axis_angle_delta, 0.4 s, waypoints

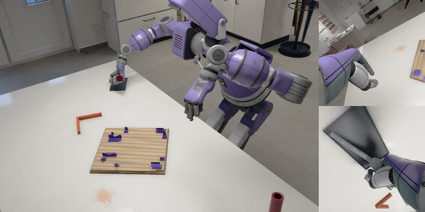R 438 -532 55, 93 -5 -36, -30 47 -83, 0, tips 35 64 102, 21 41 64, 6 40 64, -10 37 58. L 471 331 319, 0 0 -100, -97 -25 0, 5, tips 15 -32 124, 15 -62 125, 7 -44 74, -10 -41 66. Base. Camera 1051 1084 983, -43 -72 -55, -84 54 -6

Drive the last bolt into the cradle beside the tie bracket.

right position: -0.1 0.9 -1.6; rotation: 0.21 0.86 0.47 18.3; thumb: 0.0 0.0 0.0; index: 0.1 0.7 -0.6; middle: 0.0 0.5 -0.3; ring: 0.0 0.1 -0.2
left position: 0.0 0.0 0.0; rotation: 0.52 -0.18 0.84 0.4; gripper: 0.6; thumb: 0.0 0.1 0.0; middle: 0.0 0.0 0.0; ring: 0.0 0.0 0.0
base: 0.0 0.0 0.0
